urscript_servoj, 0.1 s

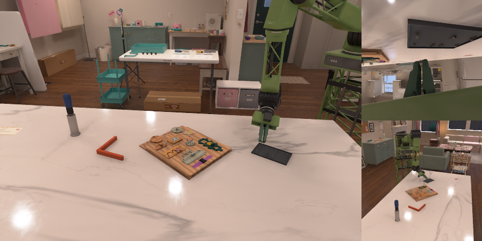R joints 6 69 116 140 60 -14, 889 54 50, 67 50 -55, -66 73 -15, 6. Torso joints 816. Base. Camera 1653 574 593, -49 -74 -45, -83 55 0
servoj([0.0979, 1.1968, 2.0232, 2.4437, 1.0540, -0.2414])
rq_move(240)
set_torso([0.816])
set_base([0.000, 0.000, 0.0000])

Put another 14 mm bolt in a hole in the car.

servoj([0.1329, 1.1919, 1.9325, 2.2547, 0.9629, -0.3219])
rq_move(254)
